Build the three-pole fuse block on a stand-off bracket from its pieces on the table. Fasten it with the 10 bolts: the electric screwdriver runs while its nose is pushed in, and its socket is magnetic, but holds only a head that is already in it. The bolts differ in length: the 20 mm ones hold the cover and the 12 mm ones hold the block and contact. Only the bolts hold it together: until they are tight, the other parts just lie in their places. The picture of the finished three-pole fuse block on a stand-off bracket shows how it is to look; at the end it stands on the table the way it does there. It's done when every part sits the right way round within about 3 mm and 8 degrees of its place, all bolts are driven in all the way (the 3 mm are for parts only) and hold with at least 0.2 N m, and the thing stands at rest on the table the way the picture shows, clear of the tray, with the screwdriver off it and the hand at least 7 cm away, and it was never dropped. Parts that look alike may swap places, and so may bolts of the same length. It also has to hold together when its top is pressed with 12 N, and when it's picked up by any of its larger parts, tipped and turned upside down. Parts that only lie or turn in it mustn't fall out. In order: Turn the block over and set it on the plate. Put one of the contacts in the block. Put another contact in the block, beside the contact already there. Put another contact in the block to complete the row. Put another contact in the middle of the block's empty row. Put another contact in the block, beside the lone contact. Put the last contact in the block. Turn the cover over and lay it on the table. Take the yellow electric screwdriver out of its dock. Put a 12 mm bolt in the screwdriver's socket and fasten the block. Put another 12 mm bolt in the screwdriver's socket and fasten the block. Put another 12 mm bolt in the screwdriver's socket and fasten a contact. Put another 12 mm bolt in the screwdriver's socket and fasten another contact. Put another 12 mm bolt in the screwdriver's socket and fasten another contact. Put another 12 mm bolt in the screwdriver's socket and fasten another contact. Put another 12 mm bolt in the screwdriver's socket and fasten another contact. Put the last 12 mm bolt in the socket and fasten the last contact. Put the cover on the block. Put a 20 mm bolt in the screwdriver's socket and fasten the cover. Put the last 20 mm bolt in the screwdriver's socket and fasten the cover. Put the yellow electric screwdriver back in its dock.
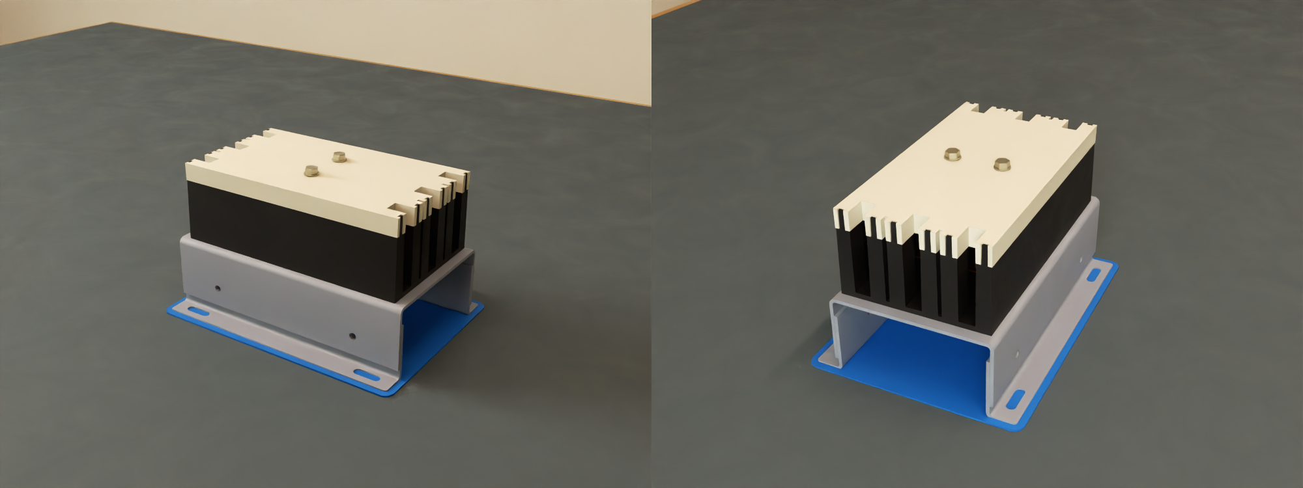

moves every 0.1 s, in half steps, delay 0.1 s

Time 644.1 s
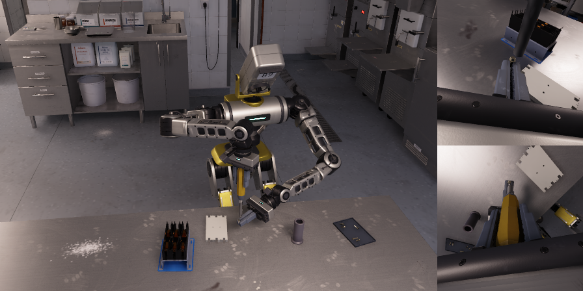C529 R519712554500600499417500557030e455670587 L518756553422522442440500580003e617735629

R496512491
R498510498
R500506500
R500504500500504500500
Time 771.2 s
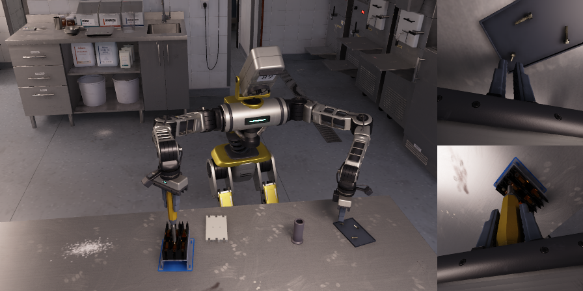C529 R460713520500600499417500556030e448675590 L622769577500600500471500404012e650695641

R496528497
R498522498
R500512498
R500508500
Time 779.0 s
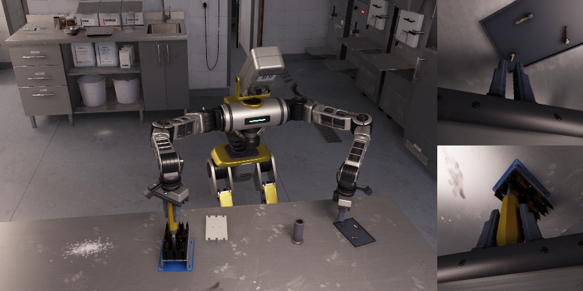C529 R460723520499600499417500556030e446679590 L622769577500600500471500404012e650695641

R500504500
R500508500
R500510500
R502512500
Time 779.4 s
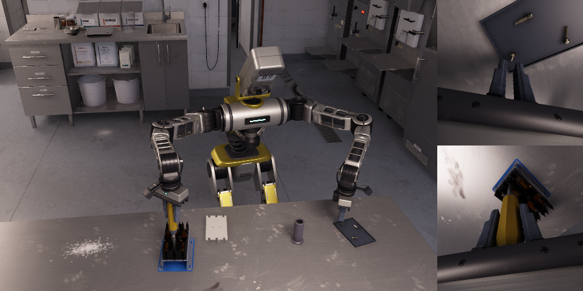C529 R460723520499600499417500556030e446679590 L622769577500600500471500404012e650695641

hold
R500510500
R500512500
hold
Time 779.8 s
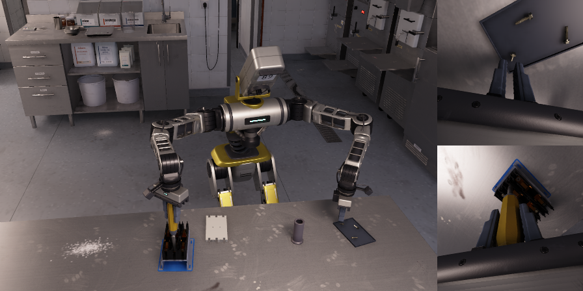C529 R460723520499600499417500556030e445679590 L622769577500600500471500404012e650695641

hold
R500512498
hold
hold
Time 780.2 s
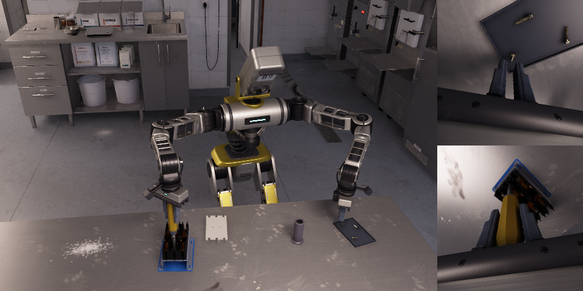C529 R460724520499600499417500556030e446679590 L622769577500600500471500404012e650695641

hold
hold
hold
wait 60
R500492500 L509510496
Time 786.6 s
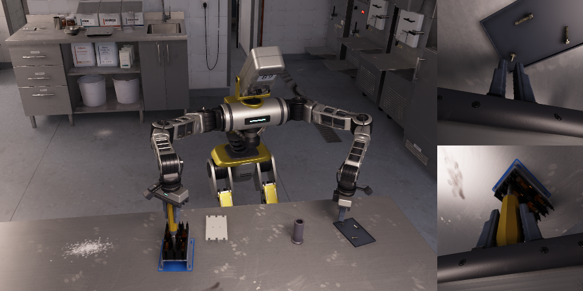C529 R460724520499600499417500556030e446679590 L622769577500600500471500404012e650695641

R502464502 L522522492500496500500
R518446511 L520528491
R540432524 L511522496
R563448536 L502518500
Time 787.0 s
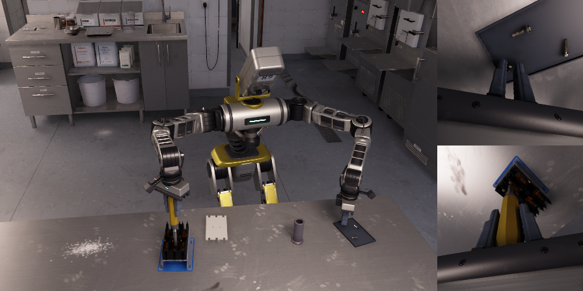C529 R464714522500600500417500556030e446675590 L626774575500600500472500404012e649697640

R577472545 L500512500
R585486548 L500506500
R587490548 L500502500500500500488
R589492549
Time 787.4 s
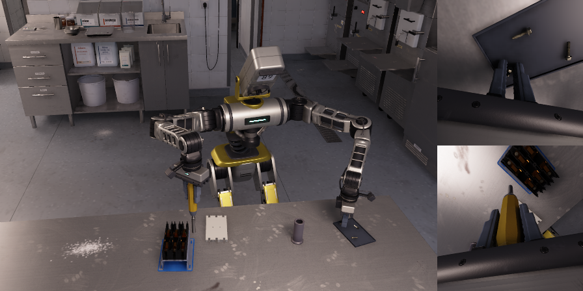C529 R479710531500600499417500556030e445674592 L626775575500600500472500404009e649698640

R591492547
R591492547e523482494
R591492549
R589492549
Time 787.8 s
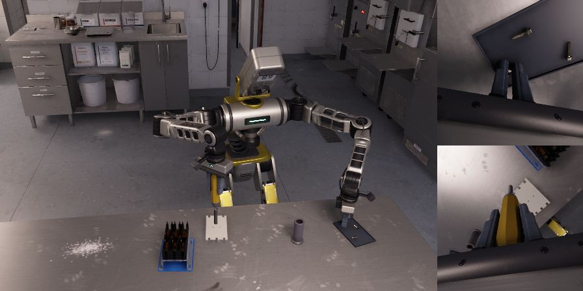C529 R501709542500600500417500556030e450670590 L626775575500600500472500404008e649698640

R587492548
R583494548
R574494542
R561496534
